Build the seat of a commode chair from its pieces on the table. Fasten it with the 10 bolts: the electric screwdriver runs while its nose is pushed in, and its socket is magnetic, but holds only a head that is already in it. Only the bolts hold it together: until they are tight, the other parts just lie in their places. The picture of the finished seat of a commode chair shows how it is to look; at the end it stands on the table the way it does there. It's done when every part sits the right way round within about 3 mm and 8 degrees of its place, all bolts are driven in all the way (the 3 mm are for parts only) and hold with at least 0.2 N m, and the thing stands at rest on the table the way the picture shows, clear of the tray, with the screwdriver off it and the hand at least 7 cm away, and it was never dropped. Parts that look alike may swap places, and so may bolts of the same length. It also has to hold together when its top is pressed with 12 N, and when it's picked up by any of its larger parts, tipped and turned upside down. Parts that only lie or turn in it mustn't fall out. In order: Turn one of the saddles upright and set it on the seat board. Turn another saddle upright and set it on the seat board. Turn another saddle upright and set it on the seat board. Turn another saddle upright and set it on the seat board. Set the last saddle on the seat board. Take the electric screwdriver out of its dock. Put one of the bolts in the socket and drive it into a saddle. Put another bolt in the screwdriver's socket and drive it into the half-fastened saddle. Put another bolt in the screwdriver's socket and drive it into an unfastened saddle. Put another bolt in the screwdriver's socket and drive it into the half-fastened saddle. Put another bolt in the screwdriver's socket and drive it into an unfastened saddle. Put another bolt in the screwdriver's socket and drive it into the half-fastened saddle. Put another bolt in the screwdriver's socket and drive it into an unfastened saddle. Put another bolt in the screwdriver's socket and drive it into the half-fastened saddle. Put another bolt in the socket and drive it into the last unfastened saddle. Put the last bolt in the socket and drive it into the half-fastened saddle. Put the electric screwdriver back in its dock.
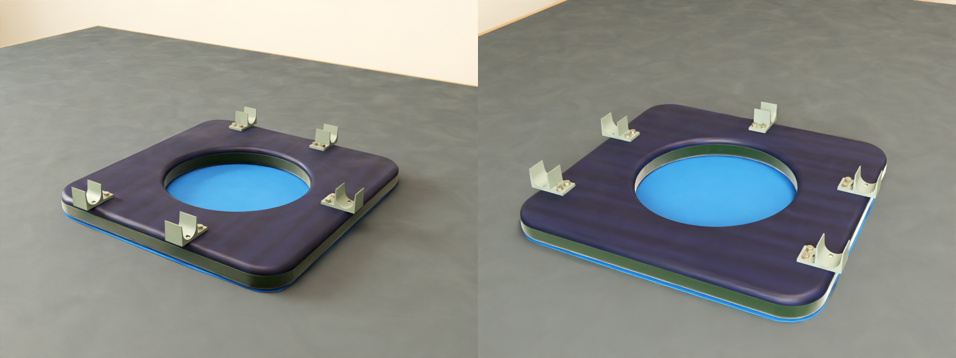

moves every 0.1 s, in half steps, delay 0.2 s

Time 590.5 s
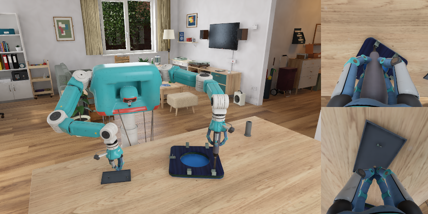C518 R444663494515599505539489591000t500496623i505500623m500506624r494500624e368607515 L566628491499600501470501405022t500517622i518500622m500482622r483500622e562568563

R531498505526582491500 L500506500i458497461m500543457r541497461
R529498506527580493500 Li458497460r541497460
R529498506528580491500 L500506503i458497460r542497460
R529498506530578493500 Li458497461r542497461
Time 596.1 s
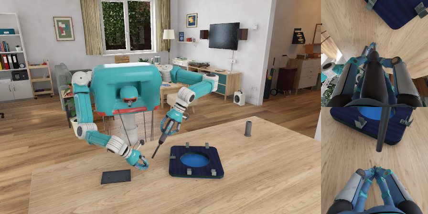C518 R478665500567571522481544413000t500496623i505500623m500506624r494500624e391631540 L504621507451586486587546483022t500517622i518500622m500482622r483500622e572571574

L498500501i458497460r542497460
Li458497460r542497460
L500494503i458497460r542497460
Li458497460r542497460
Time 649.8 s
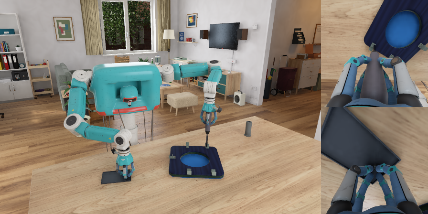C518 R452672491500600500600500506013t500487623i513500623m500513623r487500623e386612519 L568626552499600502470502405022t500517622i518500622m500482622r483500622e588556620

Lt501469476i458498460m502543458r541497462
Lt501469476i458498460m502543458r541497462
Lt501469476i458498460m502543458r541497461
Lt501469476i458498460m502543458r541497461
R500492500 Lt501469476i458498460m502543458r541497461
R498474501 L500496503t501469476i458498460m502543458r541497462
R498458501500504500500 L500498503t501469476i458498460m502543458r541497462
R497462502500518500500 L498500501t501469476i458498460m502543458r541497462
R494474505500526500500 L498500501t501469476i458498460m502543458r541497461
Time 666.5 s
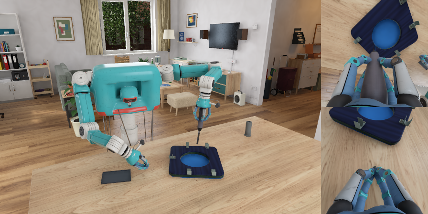C518 R478664500567571521479545413000t500496623i504500623m500506624r494500624e394631542 L554617542487599498510500400022t500517622i518500622m500482622r483500622e588556612

L426498450508440521500t501469476i457498460m502543459r541498462
L427490445508440521500t501469476i457498459m502543458r541498461
L424496447512440523500t501469476i457498460m502543459r541498462
L424496447512440523500t501469476i457498460m502543459r541498462
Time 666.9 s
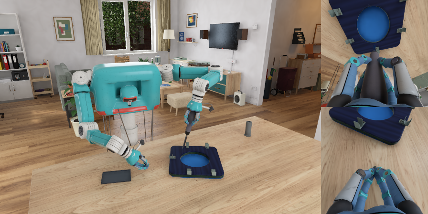C518 R478664500567571521479545413000t500496623i504500623m500506624r494500624e393630542 L534617528472596494558512419022t500517622i518500622m500482622r483500622e584562595

L424498447515440524500t501469476i457498460m502543459r541498462
L425498449518442524500t501469476i457498460m502543459r541498462
L424500451518446524500t501469476i457498460m502543459r541498462
L434502457515454521500t501469476i457498460m502543459r541498462
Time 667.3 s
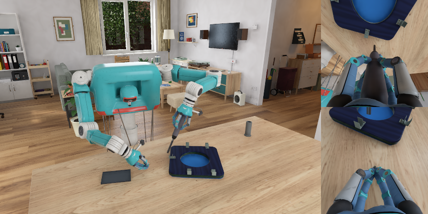C518 R478664500567571521479545413000t500496623i504500623m500506624r494500624e393630542 L517618516459591490583532455022t500517622i518500622m500482622r483500622e578567583

L446506468513466518500t501469476i457498460m502543459r541498462
L463510480508478511500t501469476i457498460m502543459r541498462
L477514489504490505500t501469476i457498460m502543459r541498462
L485512496t501469476i457498460m502543459r541498462
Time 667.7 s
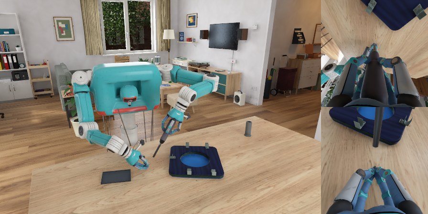C518 R478664500567571521479545413000t500496623i504500623m500506624r494500624e393630542 L505620508451586487587547482022t500517622i518500622m500482622r483500622e572572575

L490508500t501469476i457498460m502543459r541498462
Lt501469476i457498460m502543459r541498462
Lt501469476i457498460m502543459r541498462
Lt501469476i457498460m502543459r541498462
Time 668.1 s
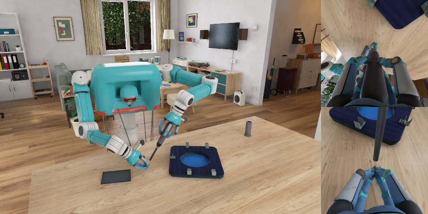C518 R478664500567571521479545413000t500496623i504500623m500506624r494500624e393630542 L503623507450586486586547483022t500517622i518500622m500482622r483500622e571574573

Lt501469476i457498460m502543459r541498462
Lt501469476i457498460m502543459r541498462
Lt501469476i457498460m502543459r541498462
Lt501469476i457498460m502543459r541498462
Lt501469476i457498460m502543459r541498462
Lt501469476i457498460m502543459r541498462
Lt501469476i457498460m502543459r541498462
Lt501469476i457498460m502543459r541498462
Lt501469476i457498460m502543459r541498462
Lt501469476i457498460m502543459r541498462
Lt501469476i457498460m502543459r541498462
Lt501469476i457498460m502543459r541498462
Lt501469476i457498460m502543459r541498462
Lt501469476i457498460m502543459r541498462
Lt501469476i457498460m502543459r541498462
Lt501469476i457498460m502543459r541498462
Lt501469476i457498460m502543459r541498462
Lt501469476i457498460m502543459r541498462
Lt501469476i457498460m502543459r541498462
Lt501469476i457498460m502543459r541498462
Lt501469476i457498460m502543459r541498462
L498500501t501469476i457498460m502543459r541498462
L497508500t501469476i457498460m502543459r541498462
L497516500t501469476i457498460m502543459r541498462
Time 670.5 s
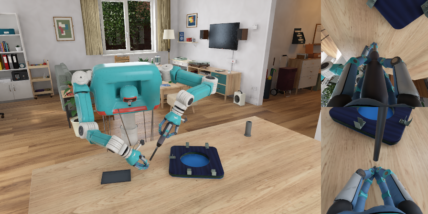C518 R478664500567571521479545413000t500496623i504500623m500506624r494500624e393630542 L503623507451586486587547483022t500517622i518500622m500482622r483500622e571574574

L494518499t501469476i457498460m502543459r541498462
L493516500t501469476i457498460m502543459r541498462
R498494501 L491510502t501469476i457498460m502543459r541498462
L496504501492512499500t501469476i457498460m502543459r541498462
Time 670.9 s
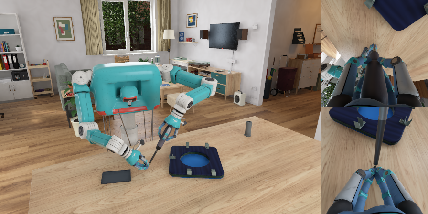C518 R478664500567571521479545413000t500496623i504500623m500506624r494500624e393630542 L502628506450586486586547483022t500517622i518500622m500482622r483500622e570576573

L500500500480530497500t501469476i457498460m502543459r541498462
L504500502478540497500t501469476i457498460m502543459r541498462
L505500504475544496500t501469476i457498460m502543459r541498462
L501500502475544496500t501469476i457498460m502543459r541498462
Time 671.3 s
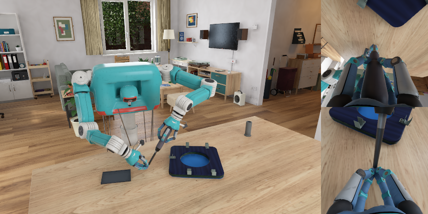C518 R478664499567572521479545413000t500496623i504500623m500506624r494500624e393630542 L502629506449585486582543462022t500517622i518500622m500482622r483500622e570578573

L502498499475544496500t501469476i457498460m502543459r541498462
L503498498475544496500t501469476i457498460m502543459r541498462
L504498499475544496500t501469476i457498460m502543459r541498462
L503498500475542496500t501469476i457498460m502543459r541498462
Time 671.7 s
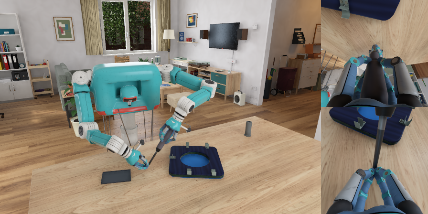C518 R478664500567571521479545413000t500496623i504500623m500506624r494500624e393630542 L502630506447584488567532433022t500517622i518500622m500482622r483500622e570580574

L500496500474542495500t501469476i457498460m502543459r541498462
L500496500474544495500t501469476i457498460m502543459r541498462
L502498496475544496500t501469476i457498460m502543459r541498462
L502498496475544496500t501469476i457498460m502543459r541498462
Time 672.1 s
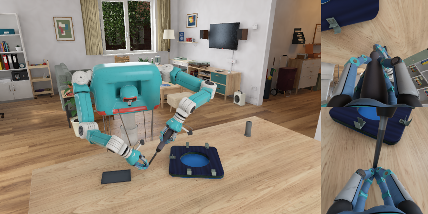C518 R478664500567571521479545413000t500496623i504500623m500506624r494500624e393630542 L503631505445583489537513408022t500517622i518500622m500482622r483500622e569582574

L502496499475544496500t501469476i457498460m502543459r541498462
L499496498475544496500t501469476i457498460m502543459r541498462
L499496496475544496500t501469476i457498460m502543459r541498462
L499496496475544496500t501469476i457498460m502543459r541498462
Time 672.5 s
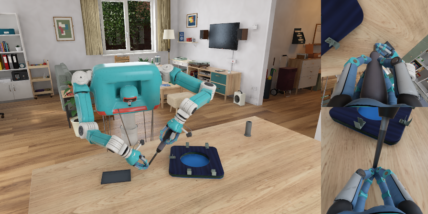C518 R478664500567571521479545413000t500496623i504500623m500506624r494500624e393630542 L503631504444583492509496400022t500517622i518500622m500482622r483500622e568583573

L500496497475542496500t501469476i457498460m502543459r541498462
L500496500483530497500t501469476i457498460m502543459r541498462
L498496501t501469476i457498460m502543459r541498462
L498496501497502500500t501469476i457498460m502543459r541498462
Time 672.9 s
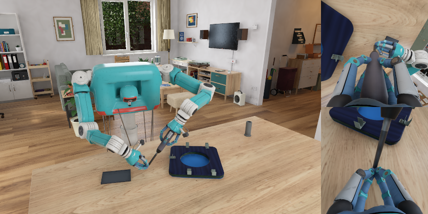C518 R478664500567571521479545413000t500496623i504500623m500506624r494500624e393630542 L504631503444583495475478406022t500517622i518500622m500482622r483500622e566584571

Lt501469476i457498460m502543459r541498462
L500496503500500500500t501469476i457498460m502543459r541498462
Lt501469476i457498460m502543459r541498462
Rt500520485i472500477m500471477r530500476 Lt501469476i457498460m502543459r541498462
Rt500517489i477500483m500476483r525500482 Lt501469476i457498460m502543459r541498462
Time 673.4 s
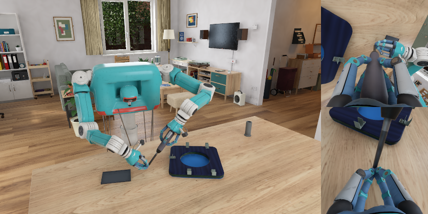C518 R478664500567571521479545413000t500496623i504500623m500506624r494500624e393630542 L503631503444583495474477406022t500517622i518500622m500482622r483500622e566584571

Rt500514492i481500487m500480487r521500486 Lt501469476i457498460m502543459r541498462
R500496503t500512494i484500490m500483490r518500489 Lt501469476i457498460m502543459r541498462
R497498502t500510494i486500491m500485491r516500490 Lt501469476i457498460m502543459r541498462
R493504500t500509495i487500493m500486492r515500492 Lt501469476i457498460m502543459r541498462
R487510500t500508495i488500493m500487493r514500492 L498494501t501469476i457498460m502543459r541498462
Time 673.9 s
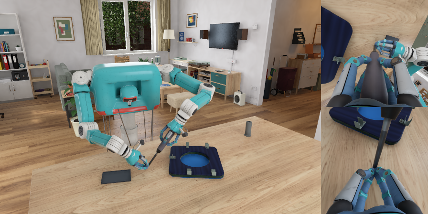C518 R478664500567571521479545413000t500496624i505500624m500507624r493500624e393630542 L504631503444583495474477406022t500517622i518500622m500482622r483500622e566584571

R478506497t500508496i489500494m500488494r513500493 Lt501469476i457498460m502543459r541498462
R474498495i489500494m500489494r512500493 Lt501469476i457498460m502543459r541498462
R475494496t500507496i490500494 Lt501469476i457498460m502543459r541498462
R480494497t500507496i491500495m500490494r511500494 Lt501469476i457498460m502543459r541498462
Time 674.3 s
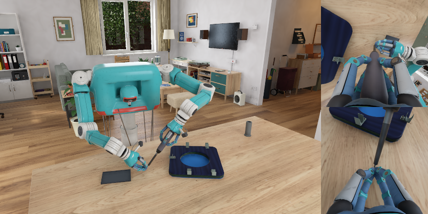C518 R475666499567571521479545413000t500495624i505500624m500507624r493500625e391631542 L503631503444583495474477406022t500517622i518500622m500482622r483500622e566584571

Lt501469476i457498460m502543459r541498462
Lt501469476i457498460m502543459r541498462
R498496501 Lt501469476i457498460m502543459r541498462
Lt501469476i457498460m502543459r541498462
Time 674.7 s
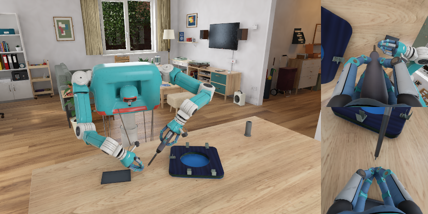C518 R471666498567571521479545413000t500495624i505500624m500507624r493500625e389632542 L503631503444583495474477406022t500517622i518500622m500482622r483500622e566584571

Lt501469476i457498460m502543459r541498462
Rm500490495 Lt501469476i457498460m502543459r541498462
Lt501469476i457498460m502543459r541498462
Lt501469476i457498460m502543459r541498462
Lt501469476i457498460m502543459r541498462
Lt501469476i457498460m502543459r541498462
Lt501469476i457498460m502543459r541498462
Lt501469476i457498460m502543459r541498462
Lt501469476i457498460m502543459r541498462
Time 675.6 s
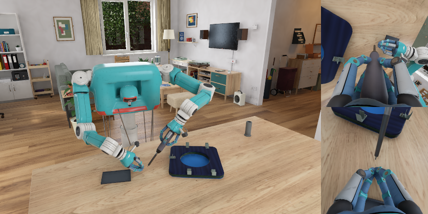C518 R471666498567571521479545413000t500495624i505500624m500508624r493500625e389632542 L503631503444583495474477406022t500517622i518500622m500482622r483500622e566584571

Lt501469476i457498460m502543459r541498462
Lt501469476i457498460m502543459r541498462
Lt501469476i457498460m502543459r541498462
Lt501469476i457498460m502543459r541498462
Lt501469476i457498460m502543459r541498462
Lt501469476i457498460m502543459r541498462
Lt501469476i457498460m502543459r541498462
Lt501469476i457498460m502543459r541498462
Lt501469476i457498460m502543459r541498462
R497492502 L502492503t501469476i457498460m502543459r541498462
R484480499500500503500 L515482514500500497500t501469476i457498460m502543459r541498462
R470468493499500506500t500506497i492500495r510500494 L532468526501500492500t501469476i457498460m502543459r541498462
R457456489493500518500t500496500i502500499m500500498r500500498 L546458538502500489500t501469476i457498460m502543459r541498462
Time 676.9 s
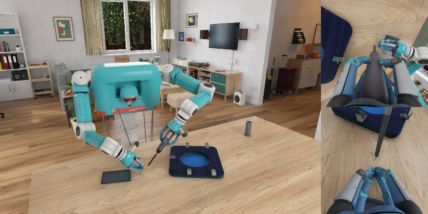C518 R471665498566572521479545413000t500495624i505500624m500508624r493500625e388632542 L504631504444583495474477406022t500517622i518500622m500482622r483500622e567583572

R451452491488500531500t500479501i522500501m500520500r480500500 L556456546502500486500t501469476i457498460m502543459r541498462
R450456492488500541500t500466500i534500500m500532499r468500499 L565458551503500483500t501469476i457498460m502543459r541498462
R454460492488500544500t500472499i533500499m500531499r469500499 L569464553504500482500t501469476i457498460m502543459r541498462
R457462492486500545500t500481498m500521499 L569472553504500482500t501469476i457498460m502543459r541498462
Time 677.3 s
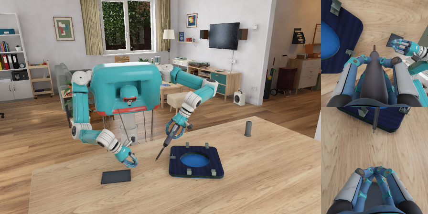C518 R462658496556581518473538411007t500490624i509500624m500510624r490500624e384630538 L513624511451587496473480406022t500517622i518500622m500482622r483500622e573577578

R459464495486498545500e497466452 L568478554501500482500t501469476i457498460m502543459r541498462
R462466496486498542500e488458444 L570484558503500480500t501469476i457498460m502543459r541498462
R465470496489500538500t500498500r498500500e486450443 L572488557504498482500t501469476i457498460m502543459r541498462e524464557
R470474497491500532500e490452456 L572490557504500482500t501469476i457498460m502543459r541498462
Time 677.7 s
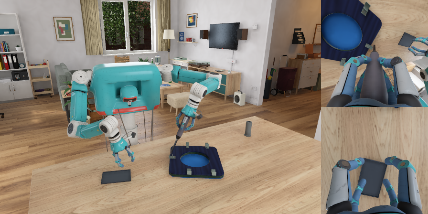C518 R452650494526596508464518408066t500460623i540500623m500540623r460500623e382624529 L529619522464593497471486405022t500517622i518500622m500482622r483500622e581570589

R477480499492500523500e493460468 L570490555503500480500t501469476i457498460m502543459r541498462
R488488501495500514500 L572490557503500480500t501469476i457498460m502543459r541498462
L572488557503500480500t501469476i457498460m502543459r541498462
L572490557503500480500t501469476i457498460m502543459r541498462
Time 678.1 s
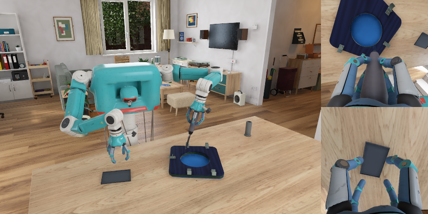C518 R444645493500600500462500408069t500458623i542500623m500541623r459500623e380613519 L548618536480598499470493405022t500517622i518500622m500482622r483500622e587561605

L570492555503498483500t501469476i457498460m502543459r541498462
R498496501 L560494548502498486500t501469476i457498460m502543459r541498462
L547496537502500486500t501469476i457498460m502543459r541498462
L532502526t501469476i457498460m502543459r541498462
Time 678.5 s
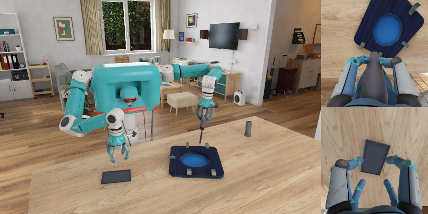C518 R444645493499600500462500408069t500458623i542500623m500541623r459500623e380613519 L564617548493600501470499405022t500517622i518500622m500482622r483500622e588555618

L520506517501500494500t501469476i457498460m502543459r541498462
L509508508t501469476i457498460m502543459r541498462
L501506504t501469476i457498460m502543459r541498462
L498502501t501469476i457498460m502543459r541498462
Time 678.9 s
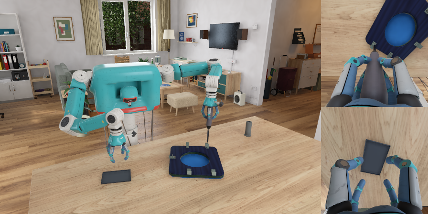C518 R444645492499600500462500408069t500458623i542500623m500541623r459500623e380613519 L570618553499600502470502405022t500517622i518500622m500482622r483500622e588553622

Lt501469476i457498460m502543459r541498462
Lt501469476i457498460m502543459r541498462
Lt501469476i457498460m502543459r541498462
Lt501469476i457498460m502543459r541498462
